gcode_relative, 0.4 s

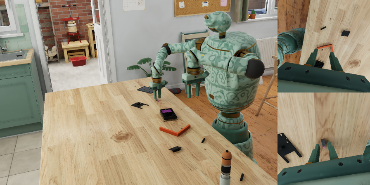R 440 -281 792, 0 0 -100, -98 -22 0, 26. L 441 270 1013, 0 0 -100, 100 8 0, 39. Base. Camera 1084 1467 1566, -26 -89 -37, -95 30 -6

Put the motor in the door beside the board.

T1 G91 G1 X0.0 Y0.7 Z-10.8
